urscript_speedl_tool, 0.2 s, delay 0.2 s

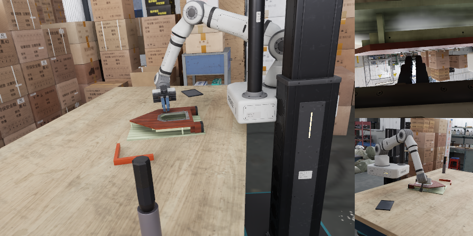R -80 362 1126, 10 40 -91, 99 0 11, 6. Base. Camera 427, -3 34 94, 100 8 0

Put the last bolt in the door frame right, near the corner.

speedl(in_tool([0.008, -0.003, -0.001, 0.00, 0.00, 0.00]), a=5)
rq_move(246)
set_base([0.000, 0.000, 0.00])
